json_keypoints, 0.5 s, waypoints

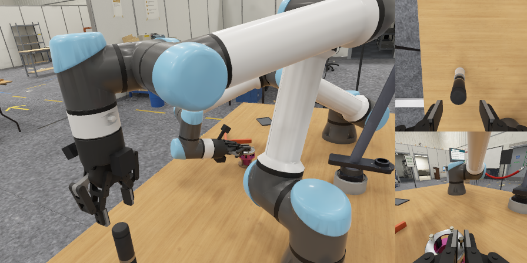R 379 17 96, -62 -75 -23, -76 64 -2, 9. L 386 667 283, 1 0 -100, 0 -100 0, 56. Camera 34 938 586, 48 -79 -38, -87 -49 -8
{"right": {"points": [454.3, 106.9, 123.1, 390.4, 8.0, 96.2, 368.6, 26.3, 95.6]}, "left": {"points": [385.1, 667.8, 403.1, 386.1, 629.5, 283.2, 386.1, 705.3, 283.0]}}

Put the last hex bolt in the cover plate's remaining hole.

{"right": {"points": [456.1, 109.3, 113.5, 391.3, 9.8, 91.6, 370.5, 27.0, 91.5]}, "left": {"points": [385.1, 667.8, 403.1, 386.1, 629.6, 283.3, 386.1, 705.4, 283.0]}}
